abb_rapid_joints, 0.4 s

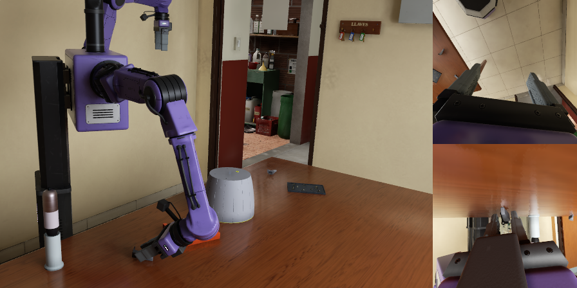R joints 117 74 -20 80 125 86 142, 90 -526 24, -59 56 -58, -62 -78 -13, 26. L joints 169 -10 -41 93 47 -104 -8, 405 427 522, 0 0 -100, 0 100 0, 94. Torso joints 790. Base. Camera -165 -1579 619, 38 89 -26, 92 -39 4
T_ROB_R: MoveAbsJ [117.0,73.9,-19.7,79.6,124.7,86.5,141.8], vmax, fine, tool0;
T_ROB_R: g_MoveTo 26.1;
T_ROB_L: MoveAbsJ [169.3,-10.4,-40.9,92.6,47.4,-104.3,-8.0], vmax, fine, tool0;
T_ROB_L: g_MoveTo 94.0;
Set_torso [790.2];
Set_base [0.0,0.0,0.0];

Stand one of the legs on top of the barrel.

T_ROB_R: MoveAbsJ [117.0,74.0,-19.7,79.6,124.7,86.5,141.8], vmax, fine, tool0;
T_ROB_R: g_MoveTo 21.6;
